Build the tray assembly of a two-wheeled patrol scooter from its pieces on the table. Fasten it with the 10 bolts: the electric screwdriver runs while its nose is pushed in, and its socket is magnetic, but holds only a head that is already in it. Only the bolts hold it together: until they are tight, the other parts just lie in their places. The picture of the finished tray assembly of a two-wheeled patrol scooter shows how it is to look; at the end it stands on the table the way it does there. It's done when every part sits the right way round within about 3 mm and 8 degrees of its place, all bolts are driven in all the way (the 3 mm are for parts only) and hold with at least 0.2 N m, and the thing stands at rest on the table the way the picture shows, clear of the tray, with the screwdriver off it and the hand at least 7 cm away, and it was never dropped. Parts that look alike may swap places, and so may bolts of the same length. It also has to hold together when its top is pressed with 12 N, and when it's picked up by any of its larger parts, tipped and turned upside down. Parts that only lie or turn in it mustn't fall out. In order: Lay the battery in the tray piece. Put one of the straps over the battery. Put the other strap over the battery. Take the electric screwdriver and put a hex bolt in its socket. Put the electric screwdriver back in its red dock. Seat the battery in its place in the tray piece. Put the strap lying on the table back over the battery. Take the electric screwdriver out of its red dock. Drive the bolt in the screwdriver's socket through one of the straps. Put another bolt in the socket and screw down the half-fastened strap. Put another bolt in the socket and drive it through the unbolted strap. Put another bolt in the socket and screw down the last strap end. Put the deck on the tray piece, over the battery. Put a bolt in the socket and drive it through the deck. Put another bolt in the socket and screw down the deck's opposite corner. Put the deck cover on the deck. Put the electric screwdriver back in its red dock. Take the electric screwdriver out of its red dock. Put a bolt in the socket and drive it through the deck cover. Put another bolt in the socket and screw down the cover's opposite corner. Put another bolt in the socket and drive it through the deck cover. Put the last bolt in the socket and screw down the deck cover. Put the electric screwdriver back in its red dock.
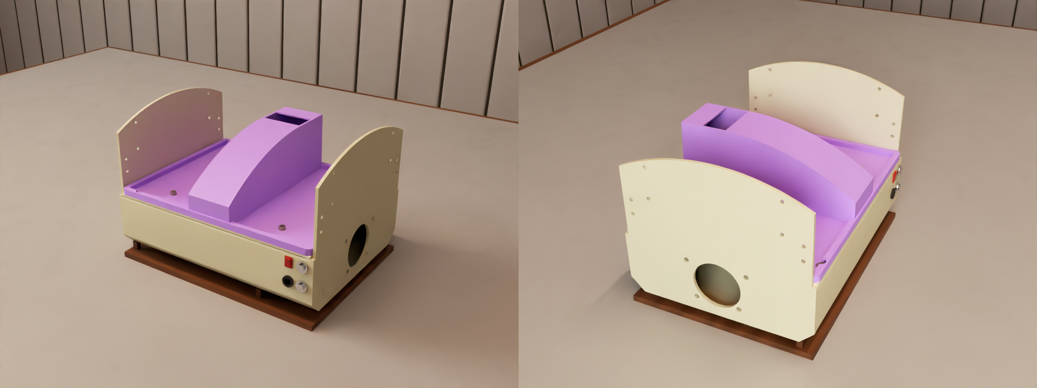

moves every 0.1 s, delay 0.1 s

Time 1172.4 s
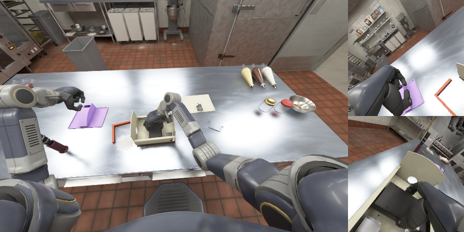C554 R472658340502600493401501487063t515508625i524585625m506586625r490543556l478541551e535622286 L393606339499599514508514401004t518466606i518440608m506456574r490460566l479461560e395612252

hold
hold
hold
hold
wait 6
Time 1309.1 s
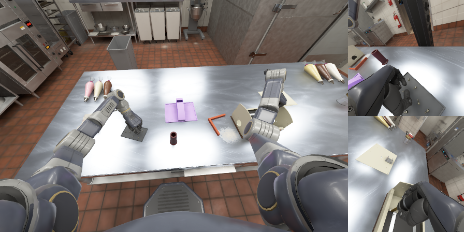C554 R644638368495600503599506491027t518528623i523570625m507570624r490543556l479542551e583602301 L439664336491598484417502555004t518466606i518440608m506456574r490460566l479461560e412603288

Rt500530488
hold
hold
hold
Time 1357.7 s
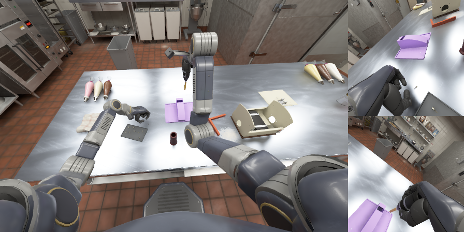C554 R515589378499599515491485599027t515528623i524569625m506571625r490543556l479542551e525604300 L452665358515598489433502426003t517466606i518440608m507457574r490459566l479461560e413619270

L507511493501498500500e502504494
L508512493500498500500
L506512494500498500500
L503511496
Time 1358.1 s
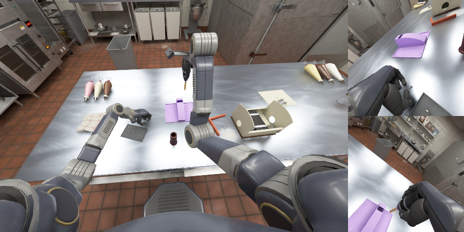C554 R515589378499599515491485599027t515528623i524569625m506571625r490543556l479542551e525605300 L455670356515598490435502424003t517466606i518440608m507457574r490459566l479461560e414621266

L502508499
L502505499
L502504498t500500501
hold
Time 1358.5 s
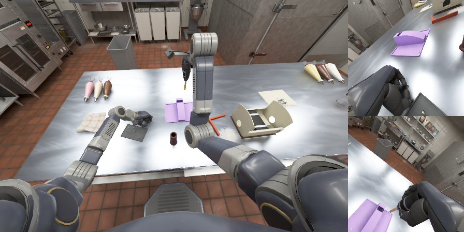C554 R515589378499599515491485599027t515528623i524569625m506571625r490543556l479542551e525605301 L455673356515598490436502423003t517466605i518440608m507457574r490459566l479461560e415622267

hold
Lt500500502
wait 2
Lt500497501i500504500
Lt500496501i500505500
hold
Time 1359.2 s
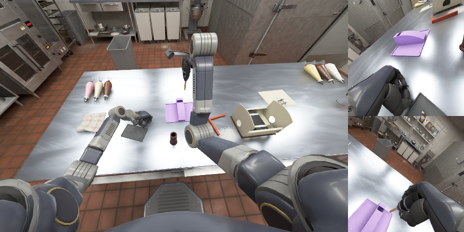C554 R515589378499599515491485599027t515528623i524569625m506571625r490543556l479542551e525605301 L455673356515598490436502423000t518464606i518443608m507457574r490459566l479461560e415622267

Li501505500
Li501505500
Lt500498501
Lt500498501
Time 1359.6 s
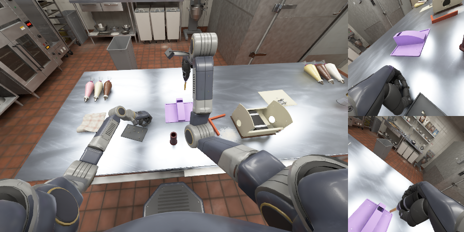C554 R515589378499599515491485599027t515528623i524569625m506571625r490543556l479542551e525605301 L455673356515598490436502423000t518462605i520448608m507457574r490459566l479461560e415622267

Lt500501501i499500500
Lt500500499i500502499r500500499l500500499
Lt500498499i500504498m500500497r500500497l501500497
hold
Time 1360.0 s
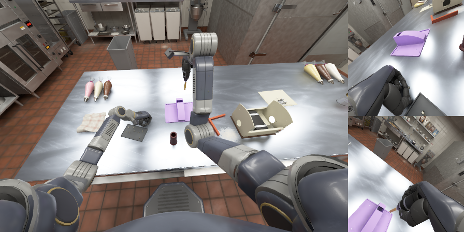C554 R515589378499599515491485599027t515528623i524569625m506571625r490543556l479542551e525605301 L455673356515598490436502423000t518463605i519449607m507457573r490459565l479461559e415622267

L501503498m500500497r500500497l501500497
Lm500500497r500500497l500500497
Lm500500497r500500497
Lm500500497r500500497l500500498
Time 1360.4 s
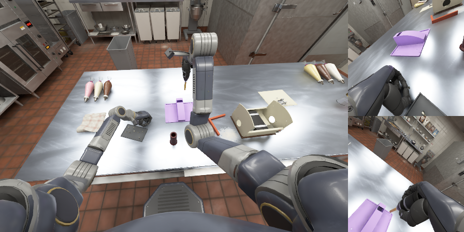C554 R515589378499599515491485599027t515528623i524569625m506571625r490543556l479542551e525605301 L455673356515598490436502423000t518463605i519449607m507457569r490460561l479461555e415622267

Lm500500497r500500497l500499498
Lm500500497r500499498
hold
Lm500499498r499499499l500499499
Lr499499499
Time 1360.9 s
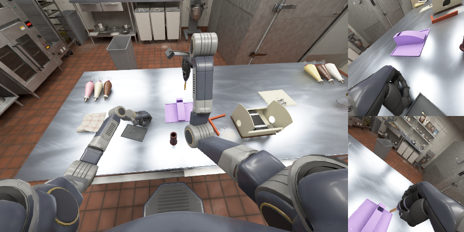C554 R515589378499599515491485599027t515528623i524569625m506571625r490543556l479542551e525605301 L455673356515598490436502423000t518463605i519449607m507456565r490459558l478459552e415622267

Ll500499499
Lr500499499
L501500498
L501495498
L501491498
R501498498500500500500 L501489499t501496499
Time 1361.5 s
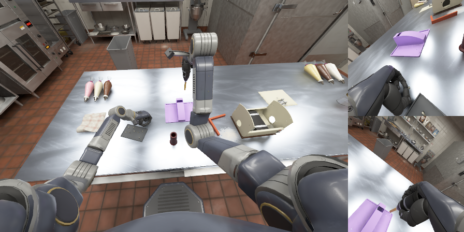C554 R516589378499599514491485599027t515528623i524569625m506571625r490543556l479542551e525604300 L456671355515598490436502424000t518463605i519449607m507456564r490458557l478459552e415622266

L500492499i501504498
hold
hold
Lt500497498
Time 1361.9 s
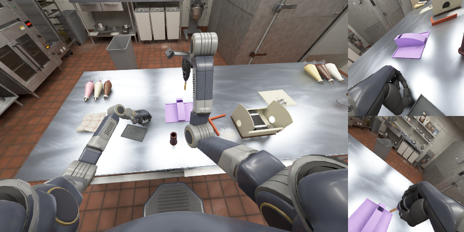C554 R516589378499599514491486599027t515528623i524569625m506571625r490543556l479542551e525604300 L456669355515598490436502423000t518462606i520450608m507456564r490458557l478459552e414622266

hold
L501499499
hold
Lt500496498
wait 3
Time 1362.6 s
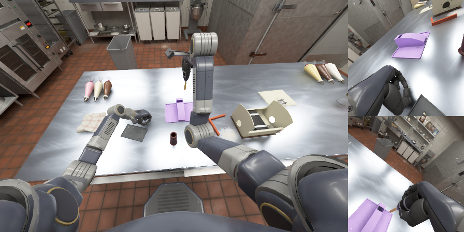C554 R516589378499599514491486599027t515528623i524569625m506571625r490543556l479542551e525604300 L456669355515598490436502423000t518462606i520450608m507456564r490458557l478459552e414622266

hold
hold
Li500503498
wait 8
R498498498 L501498499499499498500
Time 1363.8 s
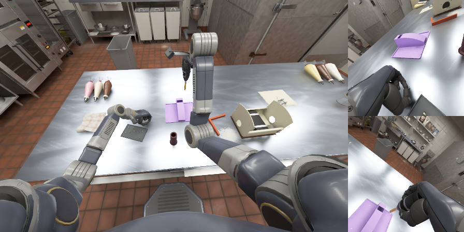C554 R516589378499599514491486599027t515528623i524569625m506571625r490543556l479542551e525604300 L456669355515598490436502423000t518462606i519450608m507456564r490458557l478459552e414622266

R490500494499500500500 L502492501495495493500
R480501490498500500500 L502484503490490488500
R471502487497500501500 L502477504486485481500
R466503485496500501500 L504473505484481475500
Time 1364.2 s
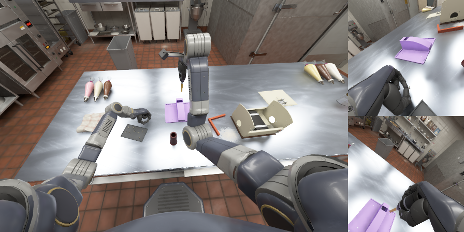C554 R507590374498599511491489599027t515528623i524569625m506571625r490543556l479542551e522604299 L457663356536591480448502415000t518462606i519450608m507456564r490458557l478459552e414620269

R464504484496500501500 L505473506485480472500
R464504483496500501500 L508474506488480470500e505507494
R466505484496500501500 L514476505491480469500
R468504486497500501500 L518478504493481469500
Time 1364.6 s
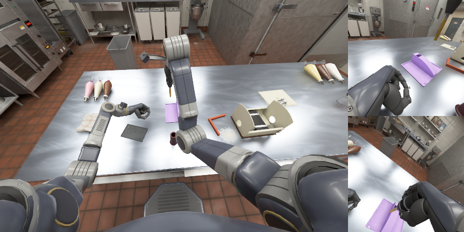C554 R491593367497600505491495600027t515528623i524569625m506571625r490543556l479542551e515603295 L463650360578561483478501403000t518462606i519450608m507456564r490458557l478459552e418624266

R474503488497500501500 L523481504495481468500
R481502490 L527483504497481467500
R491500494 L530484503500482467500
L531484502503482468500
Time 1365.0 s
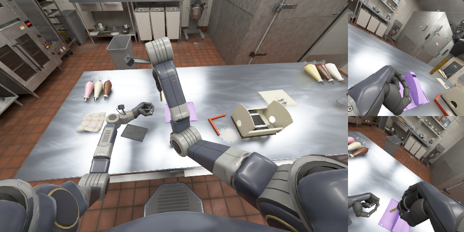C554 R482594363496600502492497600027t515528623i524569625m506571625r490543556l479542551e512603293 L474640363599514506506501400000t518462606i519450608m507456564r490458557l478459552e431632256

L530483503505483471500
L524483503505485477500
L513486501503491487500
L505488500501497495500
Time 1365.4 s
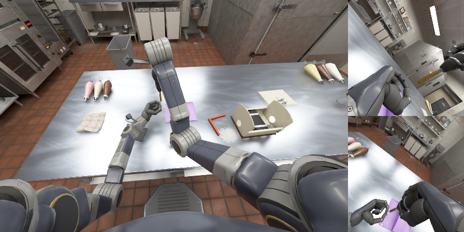C554 R482594364496600502492498600027t515528623i524569625m506571625r490543556l479542551e512603293 L483632365594480526527501404000t518462606i519450608m507456564r490458557l478459552e440635250

R500498499 L501493499
hold
L501499499
hold
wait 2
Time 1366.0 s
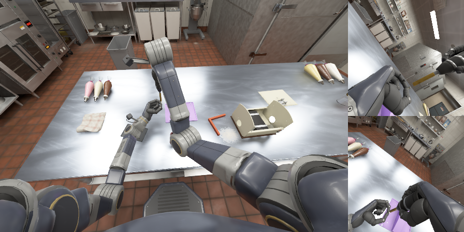C554 R482594364496600502492497600027t515528623i524569625m506571625r490543556l479542551e512603293 L484630366594479527527500404000t518462606i519450608m507456564r490458557l478459552e441635250

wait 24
Lt500496498
hold
L499498499
L498496500
L498495500501500500500
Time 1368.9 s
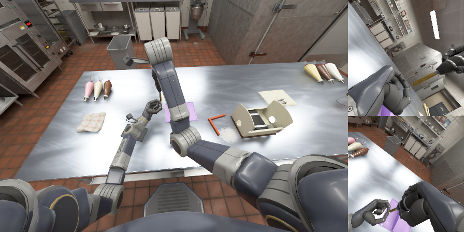C554 R482594364496600502492497600027t515528623i524569625m506571625r490543556l479542551e512603293 L483630366594479527527500404000t517462606i519450608m507456564r490458557l478459552e440635250

L499495500
L500496500
L500496499
L501495499
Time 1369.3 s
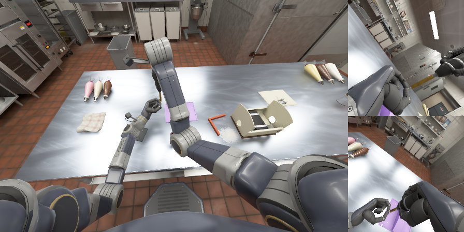C554 R482594364496600502492497600027t515528623i524569625m506571625r490543556l479542551e512603293 L483628366594478526527501404000t517462606i519450608m507456564r490458557l478459552e440635250

L501495498
L501495498
L501495498
L501495499
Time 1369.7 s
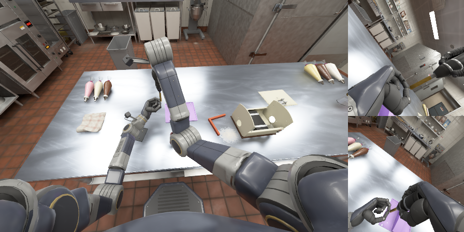C554 R482594364496600502492497600027t515528623i524569625m506571625r490543556l479542551e512602293 L483627366594478526527501404000t517462606i519449608m507456564r490458557l478459552e440635250

L502495499
hold
hold
L501499499
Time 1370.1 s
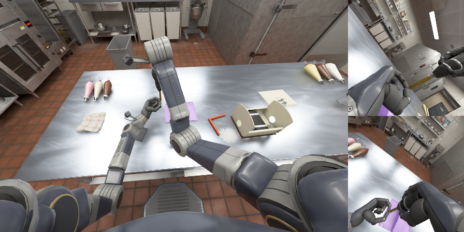C554 R482593364496600502492497600027t515528623i524569625m506571625r490543556l479542551e512602293 L483626366594478527527501404000t517462606i519449608m507456564r490458557l478459552e440635250

L501502499
L501504500
L500505500500500501500
R501498499500500500500 L500504500
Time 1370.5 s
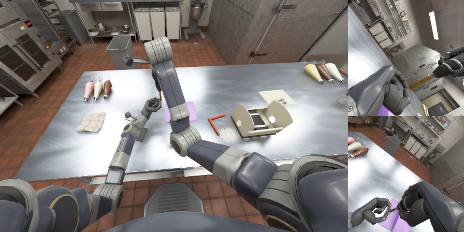C554 R482594364496600502492498600027t515528623i524569625m506571625r490543556l479542551e512603293 L483627366594478526527501404000t517462606i519449608m507456564r490458557l478459552e440635250

hold
hold
hold
hold
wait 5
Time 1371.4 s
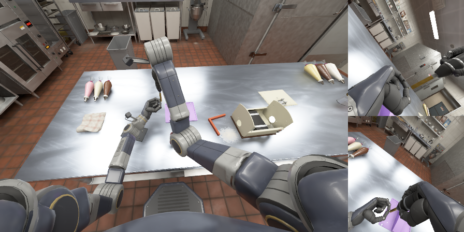C554 R482594364496600502492498600027t515528623i524569625m506571625r490543556l479542551e512602293 L483628366594479526527501404000t517462606i519449608m507456564r490458557l478459552e440635250

hold
Lt501492495i501507496m500500501l500500501
Lt502488492i502511493
Lt502486492i502512492m500500499l501500500
Li501513491r500499499l501500499
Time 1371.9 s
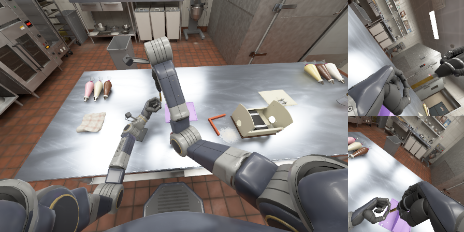C554 R482594364496600502492498600027t515528623i524569625m506571625r490543556l479542551e512602293 L483628366594479526527501404000t517462605i520449608m507456565r490458557l478459553e440635250

Lt503486492
hold
Lm500499499r500500499l500499499
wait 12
Lt504486492
hold
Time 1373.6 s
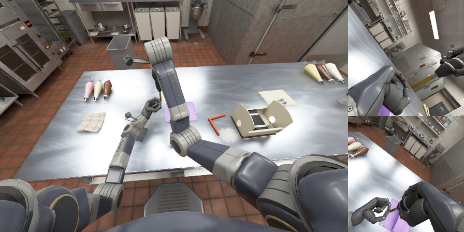C554 R482594364496600502492498600027t515528623i524569625m506571625r490543556l479542551e512602293 L483628366594479526527501404000t516461606i520449609m507455563r490457556l478458551e440635250

hold
hold
L501498498
L501497498
L501496498i503513490
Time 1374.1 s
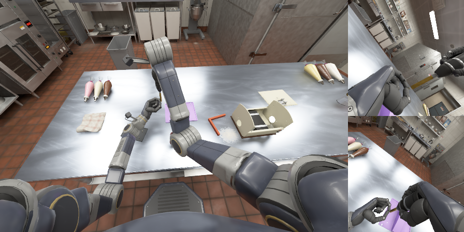C554 R482594364496600502492498600027t515528623i524569625m506571625r490543556l479542551e512602293 L483628366594479526527501404000t517461606i520449609m507455563r490457556l478458551e440635250

L502495498
L502495499
L501495499
L501494499
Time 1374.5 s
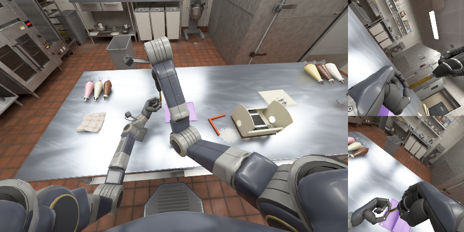C554 R482594364496600502492498600027t515528623i524569625m506571625r490543556l479542551e512602293 L483627366594479526527501404000t517461606i519449609m507455563r490457556l478458551e440635250

R501500498 L501493499
L501492498
L501492498
L500493499
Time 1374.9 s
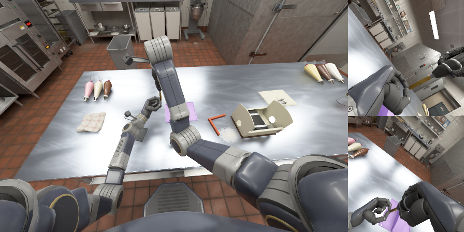C554 R482593364496600503492497600027t515528623i524569625m506571625r490543556l479542551e511602294 L483625366594479527527501404000t517461606i519449608m507455563r490457556l478458551e440635249

L500493500
L501493500t502489494
L501500499t502489494i502510493
Lt502488493i502511492
